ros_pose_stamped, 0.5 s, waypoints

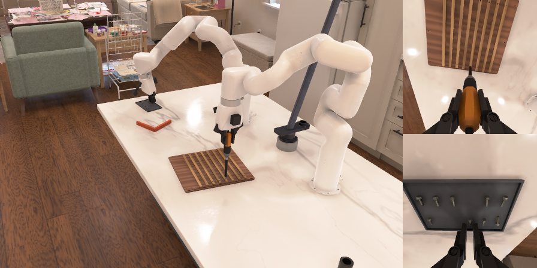R 416 -733 796, -23 -1 -97, 16 -99 -3, 11. L 418 120 975, 1 0 -100, -100 0 -1, 27. Camera 1141 1253 1740, -41 -77 -49, -89 46 2
right_pose: {position: {x: 0.4159, y: -0.7327, z: 0.7959}, orientation: {x: -0.990, y: -0.081, z: 0.117, w: 0.003}}
right_gripper: {position: 0.0110}
left_pose: {position: {x: 0.4179, y: 0.1202, z: 0.9754}, orientation: {x: -0.707, y: 0.708, z: -0.001, w: 0.002}}
left_gripper: {position: 0.0266}

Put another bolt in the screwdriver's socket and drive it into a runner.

right_pose: {position: {x: 0.4165, y: -0.7333, z: 0.7900}, orientation: {x: -0.990, y: -0.080, z: 0.115, w: 0.002}}
left_pose: {position: {x: 0.4189, y: 0.1201, z: 0.9734}, orientation: {x: -0.707, y: 0.707, z: -0.002, w: 0.003}}
left_gripper: {position: 0.0011}
